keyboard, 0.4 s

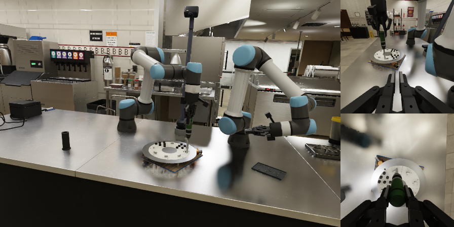R 118 297 1052, -2 100 -1, -42 -2 -91, 30. L 444 342 1043, -92 23 31, 31 0 95, 8. Camera 532, 1 25 97, 100 -5 0

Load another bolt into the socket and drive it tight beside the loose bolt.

R> a1 s1 x30
